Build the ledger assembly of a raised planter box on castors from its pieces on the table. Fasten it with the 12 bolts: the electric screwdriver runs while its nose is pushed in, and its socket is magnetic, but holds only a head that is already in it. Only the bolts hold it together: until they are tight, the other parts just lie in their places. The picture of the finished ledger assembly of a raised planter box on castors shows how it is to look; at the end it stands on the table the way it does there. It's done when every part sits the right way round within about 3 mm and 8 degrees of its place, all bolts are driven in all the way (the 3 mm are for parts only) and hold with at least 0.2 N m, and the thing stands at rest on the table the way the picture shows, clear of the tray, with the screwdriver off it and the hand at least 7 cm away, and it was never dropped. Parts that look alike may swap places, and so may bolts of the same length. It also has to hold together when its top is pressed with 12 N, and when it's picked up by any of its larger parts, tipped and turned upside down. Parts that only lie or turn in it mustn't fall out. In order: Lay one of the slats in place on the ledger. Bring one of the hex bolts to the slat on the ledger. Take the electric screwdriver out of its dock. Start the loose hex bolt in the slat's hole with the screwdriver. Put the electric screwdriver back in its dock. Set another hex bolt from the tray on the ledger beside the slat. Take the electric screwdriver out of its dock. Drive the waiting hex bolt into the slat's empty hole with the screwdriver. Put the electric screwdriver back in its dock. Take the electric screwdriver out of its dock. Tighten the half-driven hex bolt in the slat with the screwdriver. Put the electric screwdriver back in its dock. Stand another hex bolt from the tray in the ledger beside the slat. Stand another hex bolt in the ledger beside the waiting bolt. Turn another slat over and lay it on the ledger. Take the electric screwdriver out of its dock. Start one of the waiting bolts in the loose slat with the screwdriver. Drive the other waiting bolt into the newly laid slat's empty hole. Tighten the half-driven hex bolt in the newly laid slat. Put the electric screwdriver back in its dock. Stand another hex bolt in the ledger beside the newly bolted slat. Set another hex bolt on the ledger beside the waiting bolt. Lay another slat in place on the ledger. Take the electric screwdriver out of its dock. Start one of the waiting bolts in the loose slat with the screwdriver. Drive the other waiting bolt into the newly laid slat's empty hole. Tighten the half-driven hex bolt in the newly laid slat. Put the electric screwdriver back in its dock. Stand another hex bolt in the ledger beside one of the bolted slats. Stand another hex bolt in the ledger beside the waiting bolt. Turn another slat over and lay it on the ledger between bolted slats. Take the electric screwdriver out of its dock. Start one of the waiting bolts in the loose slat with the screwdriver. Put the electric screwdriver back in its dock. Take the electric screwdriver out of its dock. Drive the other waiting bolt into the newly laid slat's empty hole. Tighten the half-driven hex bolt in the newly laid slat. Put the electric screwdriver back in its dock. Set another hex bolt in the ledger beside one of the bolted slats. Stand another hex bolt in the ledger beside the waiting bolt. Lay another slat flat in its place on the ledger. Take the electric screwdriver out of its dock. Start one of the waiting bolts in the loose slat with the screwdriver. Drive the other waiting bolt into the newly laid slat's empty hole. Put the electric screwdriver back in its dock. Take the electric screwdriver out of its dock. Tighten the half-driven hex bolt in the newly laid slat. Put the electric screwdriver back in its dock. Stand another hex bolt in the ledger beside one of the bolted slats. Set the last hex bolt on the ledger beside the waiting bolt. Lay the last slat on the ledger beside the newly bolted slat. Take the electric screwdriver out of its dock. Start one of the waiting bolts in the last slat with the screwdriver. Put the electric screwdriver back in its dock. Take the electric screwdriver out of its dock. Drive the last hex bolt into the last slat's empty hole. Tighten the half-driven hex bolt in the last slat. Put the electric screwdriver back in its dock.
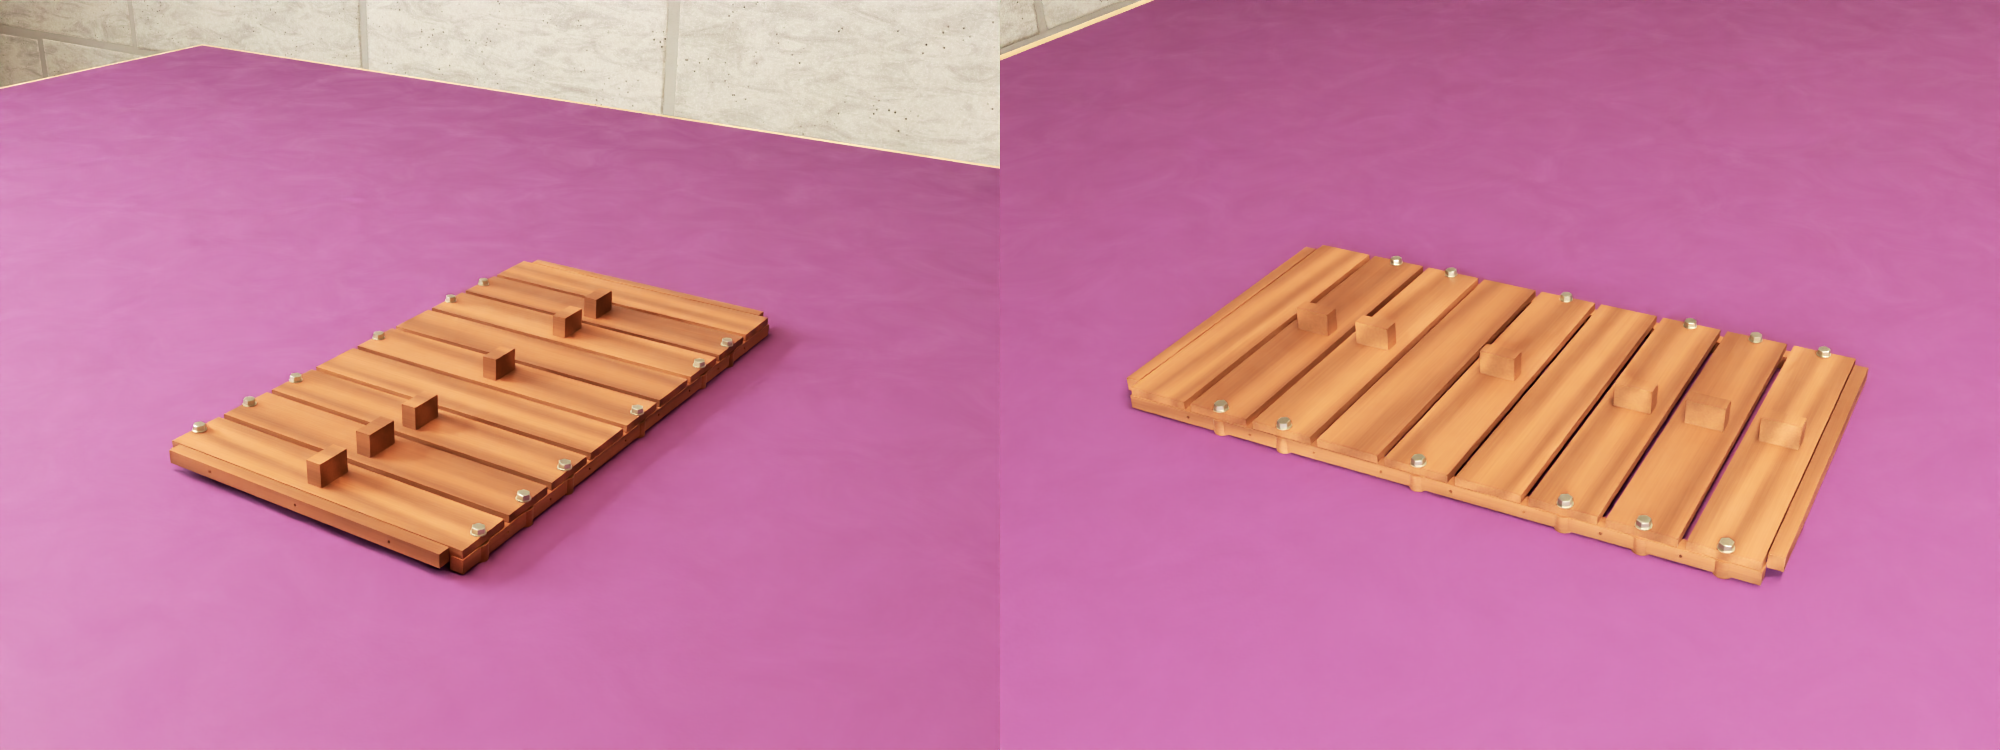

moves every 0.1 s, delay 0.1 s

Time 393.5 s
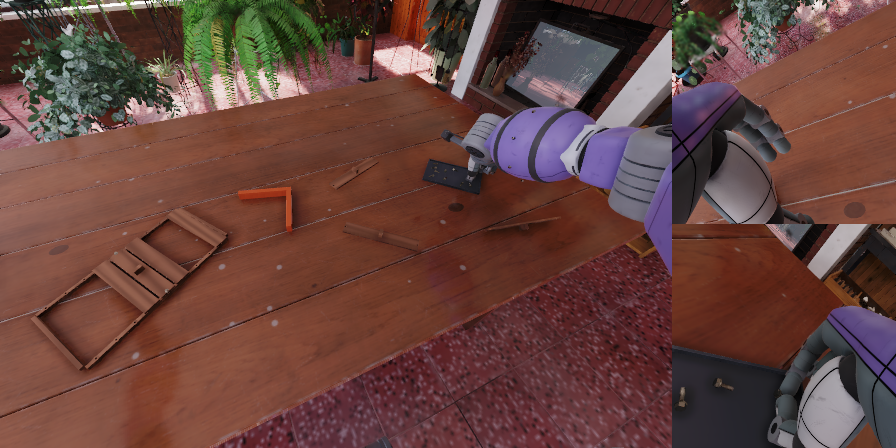C550 R599616397506600506574491567000t517539605i519554606m507545562r490543556e594541310 L356554329502600500564499423058t515490624i521417625m504417625r487416622e396539249 E477550

hold
Rt500503501i500497501
Rt500500499i500499499m500501502
Rt501503498i501497498m500501498r500500498
